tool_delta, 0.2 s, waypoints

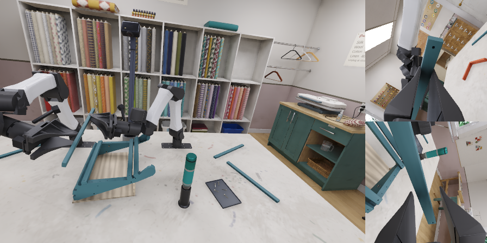R -346 301 502, 95 31 3, 31 -94 -16, 44. L -352 280 647, -89 -22 -40, -31 93 17, 18. Camera 556, 4 37 93, 99 -11 0

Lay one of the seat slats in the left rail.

R502500499500500500500 L500500500500500500490
